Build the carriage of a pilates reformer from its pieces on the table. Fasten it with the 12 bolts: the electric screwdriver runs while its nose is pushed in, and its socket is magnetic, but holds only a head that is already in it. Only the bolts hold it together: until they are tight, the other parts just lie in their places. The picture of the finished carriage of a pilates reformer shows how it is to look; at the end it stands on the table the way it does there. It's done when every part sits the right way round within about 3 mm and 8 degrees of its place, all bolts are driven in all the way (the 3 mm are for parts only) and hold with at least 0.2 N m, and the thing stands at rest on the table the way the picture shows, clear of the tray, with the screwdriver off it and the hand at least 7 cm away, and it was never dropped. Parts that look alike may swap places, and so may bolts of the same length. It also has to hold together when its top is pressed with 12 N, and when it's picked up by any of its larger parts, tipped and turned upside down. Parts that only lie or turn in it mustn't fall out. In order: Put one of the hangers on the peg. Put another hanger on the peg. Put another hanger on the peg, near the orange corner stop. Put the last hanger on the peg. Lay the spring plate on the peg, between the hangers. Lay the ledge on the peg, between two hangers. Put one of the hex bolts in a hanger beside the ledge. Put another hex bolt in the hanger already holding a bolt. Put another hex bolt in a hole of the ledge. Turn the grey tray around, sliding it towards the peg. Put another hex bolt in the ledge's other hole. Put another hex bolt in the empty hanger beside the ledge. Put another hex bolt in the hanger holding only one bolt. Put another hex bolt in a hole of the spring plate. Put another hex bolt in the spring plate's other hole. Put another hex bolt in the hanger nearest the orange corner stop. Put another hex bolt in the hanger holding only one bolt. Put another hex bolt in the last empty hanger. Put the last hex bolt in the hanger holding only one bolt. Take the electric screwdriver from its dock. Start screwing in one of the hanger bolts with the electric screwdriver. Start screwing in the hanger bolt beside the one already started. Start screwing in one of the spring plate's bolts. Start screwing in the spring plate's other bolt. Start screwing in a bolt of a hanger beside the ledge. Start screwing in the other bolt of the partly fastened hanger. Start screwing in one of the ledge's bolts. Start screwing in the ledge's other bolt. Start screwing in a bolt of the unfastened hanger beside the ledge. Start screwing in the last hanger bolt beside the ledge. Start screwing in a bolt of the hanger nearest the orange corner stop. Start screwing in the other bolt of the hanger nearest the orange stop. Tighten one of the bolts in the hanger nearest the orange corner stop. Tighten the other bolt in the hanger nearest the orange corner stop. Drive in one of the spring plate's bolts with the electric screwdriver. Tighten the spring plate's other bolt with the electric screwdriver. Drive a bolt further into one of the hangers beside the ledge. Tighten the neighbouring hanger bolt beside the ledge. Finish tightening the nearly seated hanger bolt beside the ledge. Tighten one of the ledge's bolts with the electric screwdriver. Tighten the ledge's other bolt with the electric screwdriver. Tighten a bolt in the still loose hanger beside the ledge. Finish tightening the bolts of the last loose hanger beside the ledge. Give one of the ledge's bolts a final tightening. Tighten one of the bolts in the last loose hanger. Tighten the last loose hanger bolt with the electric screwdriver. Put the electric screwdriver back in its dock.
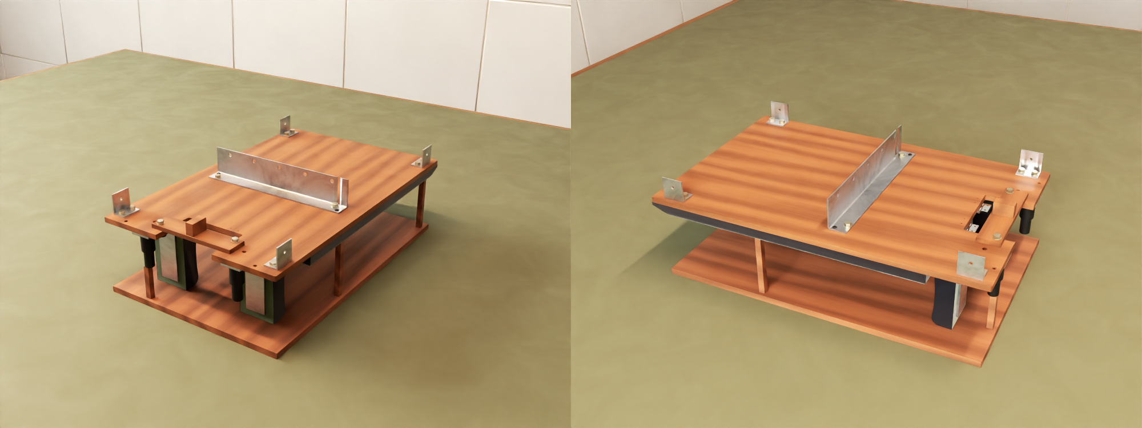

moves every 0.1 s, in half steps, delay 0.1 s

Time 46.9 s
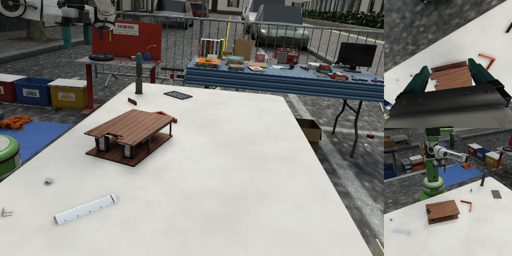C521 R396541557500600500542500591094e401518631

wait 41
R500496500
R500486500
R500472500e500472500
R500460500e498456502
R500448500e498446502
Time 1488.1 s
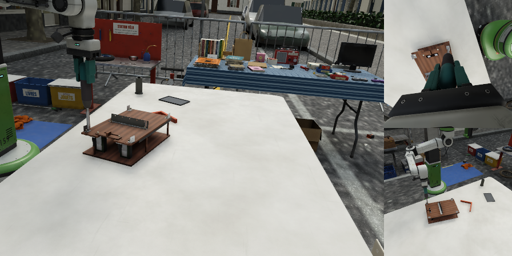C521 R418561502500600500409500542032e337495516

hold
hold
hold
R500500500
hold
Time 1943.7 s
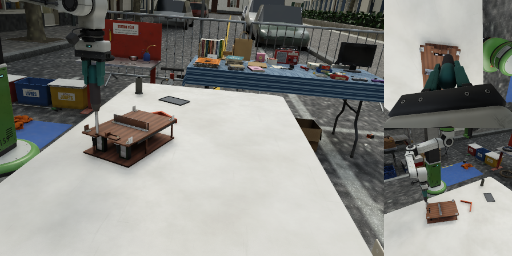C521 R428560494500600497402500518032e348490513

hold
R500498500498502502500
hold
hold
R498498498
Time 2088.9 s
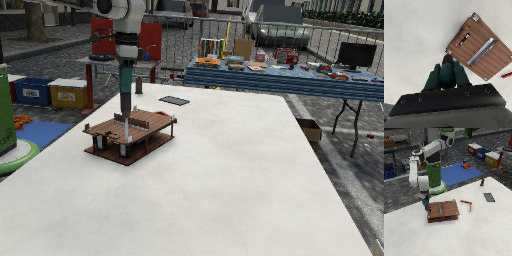C521 R454560483496600499467500594032e379491513

hold
hold
hold
R500500500
R500502500
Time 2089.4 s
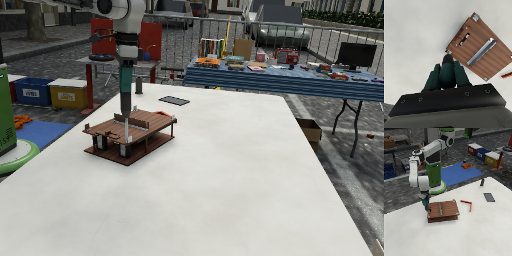C521 R454560484496600499467500594032e379491513

hold
hold
hold
hold
hold
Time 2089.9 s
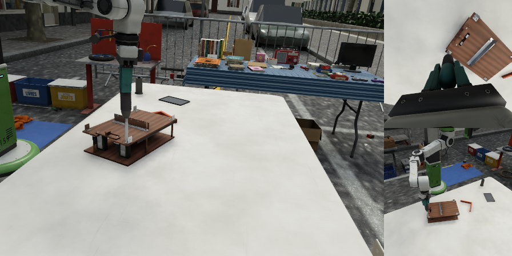C521 R454560483496600499467500594032e379491513

hold
hold
R500500502500514500500
R502500502500550500500
R502500500500568500500
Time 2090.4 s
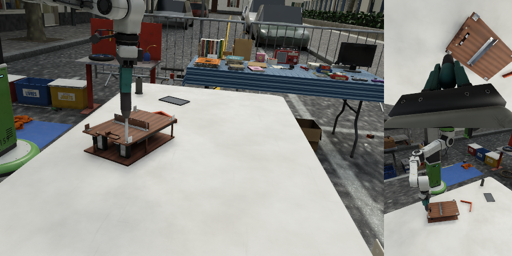C521 R454560483496600499468500595032e379491513

R500500500500552500500
R500500502500530500500
R500500502498522500500
R500500502500520500500
R498500502500520500500
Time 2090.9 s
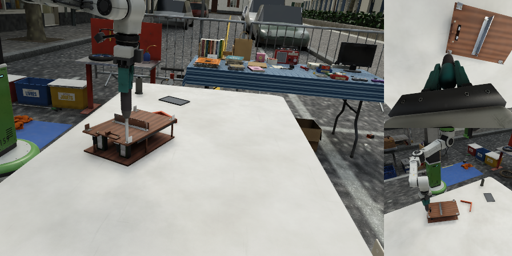C521 R454560484496600500512500599032e380492514

R500500502500520500500
R502500502500518500500e500512502
R505498505500516500500e502548511
R500500502e501576518
R496500497502470498500
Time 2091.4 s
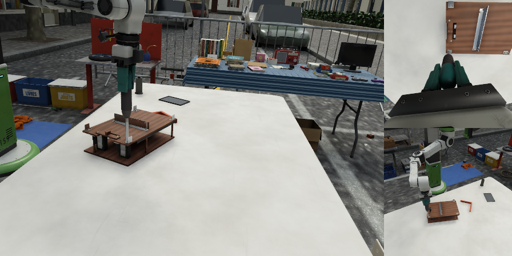C521 R454560484495600500529501596032e380496515

R494500497502430498500e495516503
R496498497500410500500
R498498498500406502500
R499498496500408502500
R501498496500408502500
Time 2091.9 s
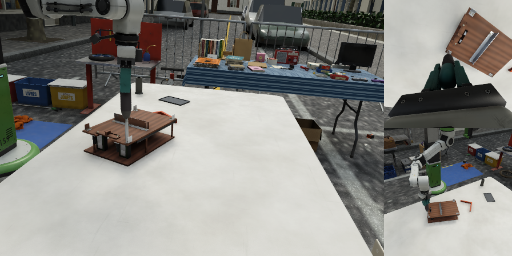C521 R454560484497600498471501596032e379502516

R501498496500408502500
R502498498500424502500
R500498500500492500500
R498498502500558500500
R497498504500588500500
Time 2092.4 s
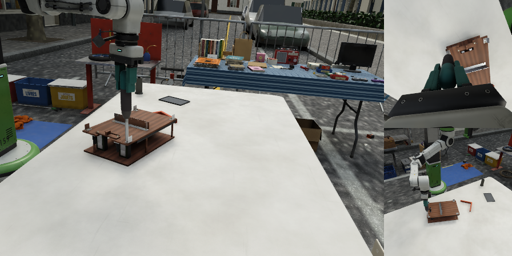C521 R454560483498600497422501563032e378500515

R497498504500584502500
R498498502500550500500
R498500502500518500500
hold
R500498500
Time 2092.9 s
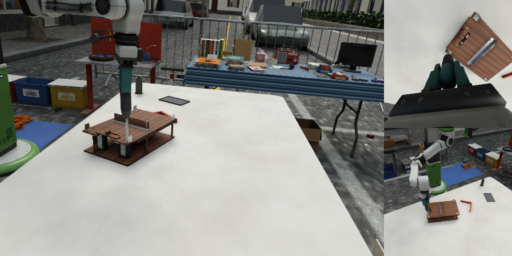C521 R453560484497600498467501594032e379501516

hold
hold
hold
R500498502
hold
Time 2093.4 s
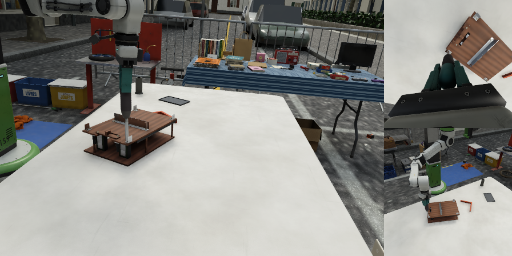C521 R454560484497600498467501594032e379501516

R500498502
R500498502
hold
hold
hold
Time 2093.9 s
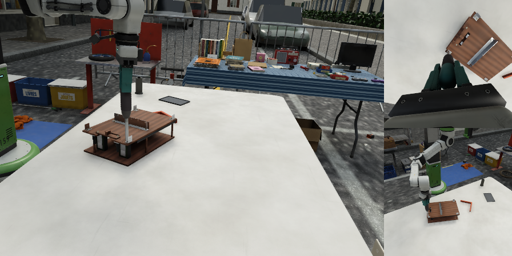C521 R454560484497600498467501594032e379501515

hold
hold
hold
R500500502
hold
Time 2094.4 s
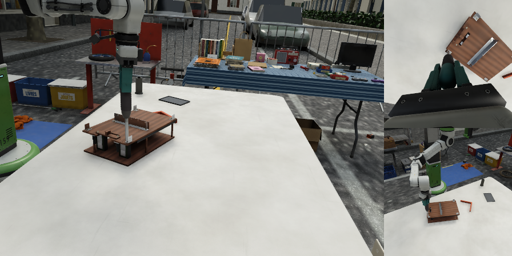C521 R454560484497600498467501594032e379501515

hold
hold
R500500500
hold
hold
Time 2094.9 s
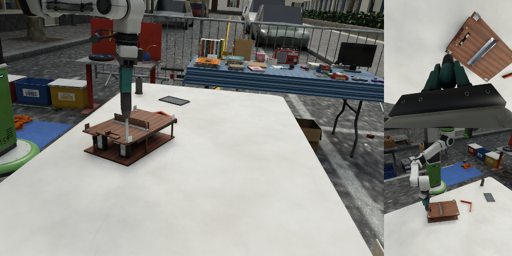C521 R454560484497600498467501594032e379501516

hold
hold
R498500498
R496500497
R496500497
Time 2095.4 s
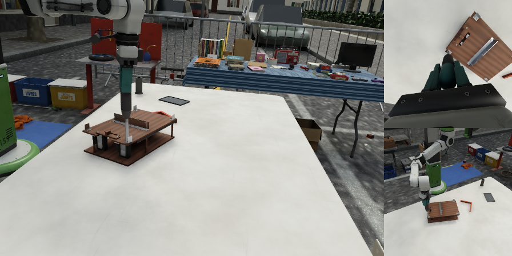C521 R454560484497600498467501594032e379501516

hold
hold
R498500500500500502500
hold
hold
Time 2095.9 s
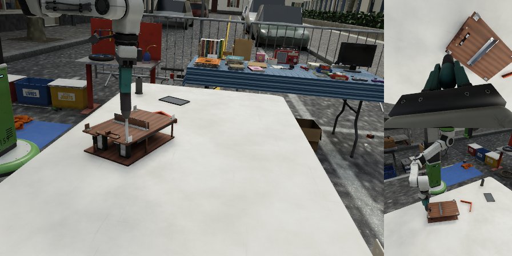C521 R453560483497600499467500594032e379501516

hold
R500502500
R502502502
R501506504
R499510504
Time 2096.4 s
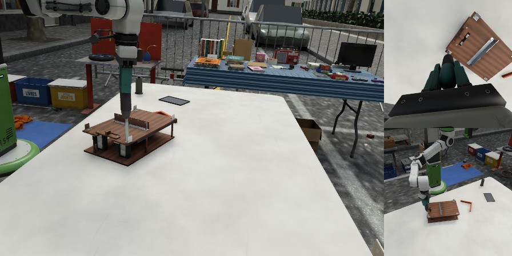C521 R454560483497600499467500594032e379501516

R500510502
hold
hold
hold
R498498500
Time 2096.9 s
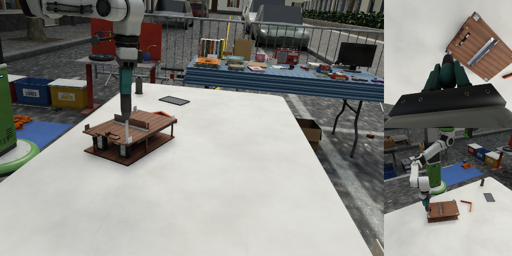C521 R454562484497600498467501594032e379501516

R498492500
hold
R500498500
R500504500
R500510500
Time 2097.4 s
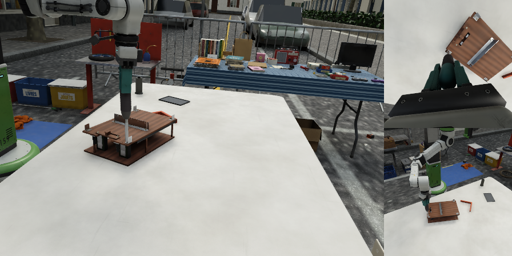C521 R453561484497600498467500594032e379501516

R500510500
hold
R500506500
hold
R500498500
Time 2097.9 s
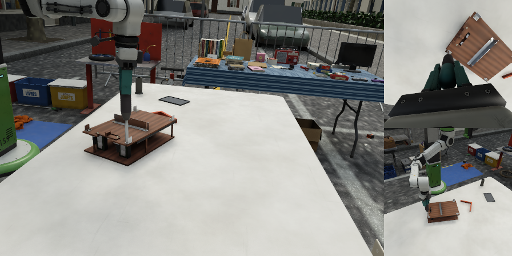C521 R453562484497600499467500594032e379501516

R500492500
R500494500
hold
R498504500
R498510500
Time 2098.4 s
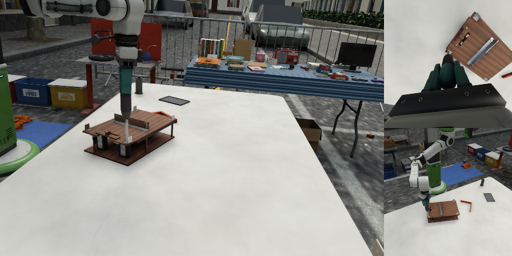C521 R454561484497600499467500594032e379501516

R498510500
R500508500
hold
hold
R498498500
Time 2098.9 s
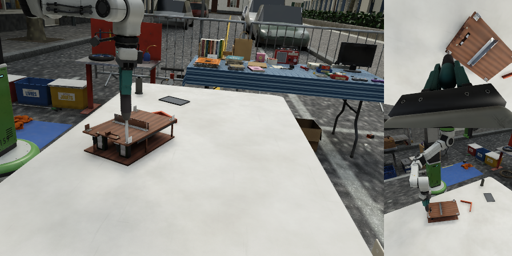C521 R453562484497600499467500594032e379501516

R500492500
R500492500
hold
hold
hold
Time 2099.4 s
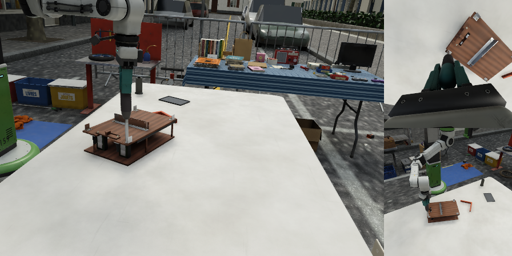C521 R454561484496600499467500594032e379501516

R500500500
hold
hold
hold
hold
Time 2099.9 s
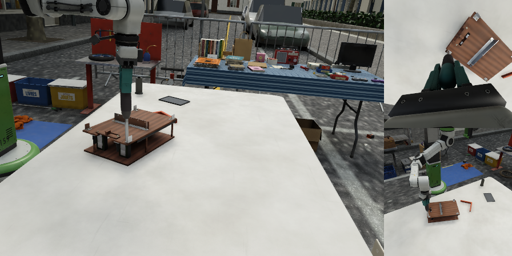C521 R454561484496600499467500594032e379501516

hold
hold
hold
hold
R500504500
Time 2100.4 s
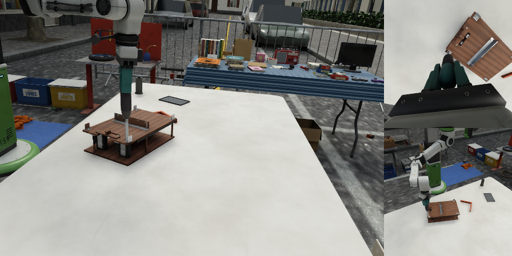C521 R454561484496600499467500594032e379501516

R500508500
R500512500
hold
R500508500
hold
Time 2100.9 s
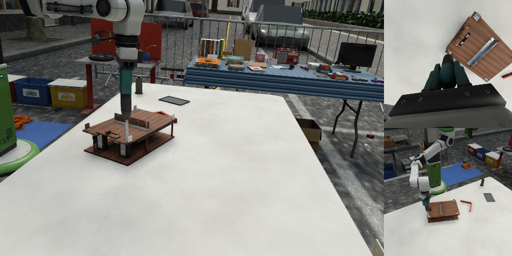C521 R454562484496600499467500594032e379501516

R498504500
R498498500
R498494500
R498496500
hold
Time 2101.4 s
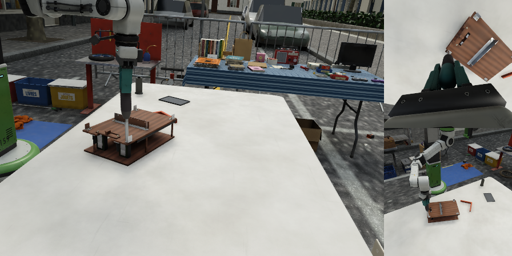C521 R453561484497600499467500594032e379501516

hold
hold
R500498498
hold
hold
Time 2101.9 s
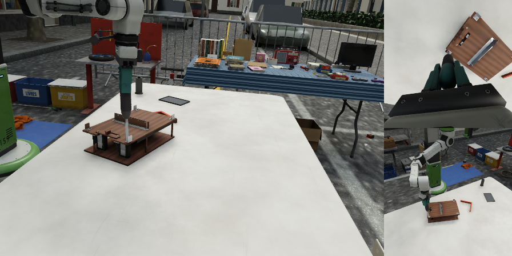C521 R453561484497600499467500594032e379501516

hold
hold
hold
hold
hold
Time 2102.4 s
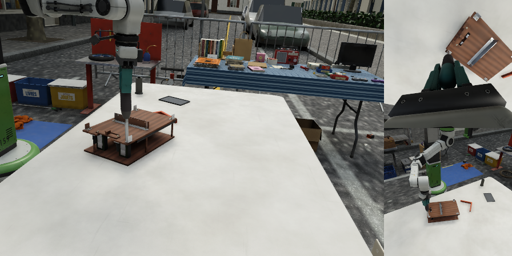C521 R453561484497600499467500594032e379501516

hold
R500500500
R500502502
R500506502
R500512500
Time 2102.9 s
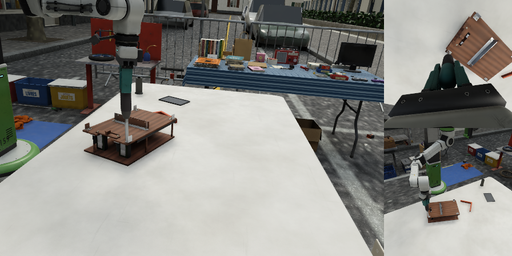C521 R454561484496600499467500594032e379501516

R500512500
hold
hold
hold
R500502500
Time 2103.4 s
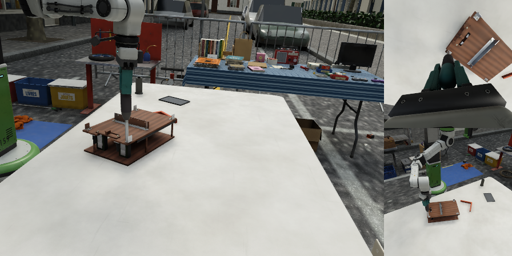C521 R454562484496600499467500594032e379501516

R500494500
R500494500
hold
hold
hold
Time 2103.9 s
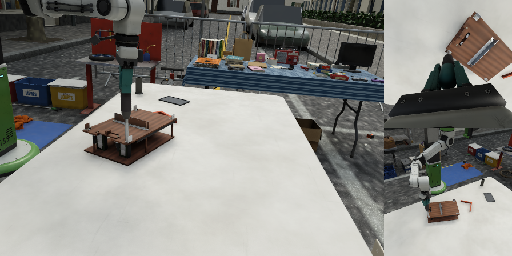C521 R454561484496600499467500594032e379501516

hold
hold
hold
R500500500
hold
